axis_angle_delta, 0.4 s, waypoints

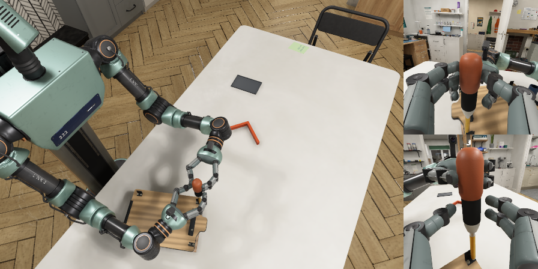R 602 17 211, 19 98 0, 98 -19 1, 44, tips 0 -31 145, 12 30 147, -12 30 146. L 603 30 258, 16 -99 -1, -99 -16 0, 27, tips 0 22 144, 12 -22 146, -12 -23 146. Base. Camera 833 -250 1088, -32 46 -83, 86 51 -5

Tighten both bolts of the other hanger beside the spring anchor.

right position: 0.0 0.0 -0.4; rotation: -0.54 0.60 0.60 0.8; gripper: 3.0; thumb: 0.0 0.8 0.0; index: 0.0 -0.8 0.0; middle: 0.0 -0.7 0.0
left position: 0.0 0.0 -0.2; gripper: 1.2; thumb: 0.0 -3.1 -1.6; index: 0.0 2.7 -1.2; middle: 0.0 2.5 -1.0
base: 0.0 0.0 0.0
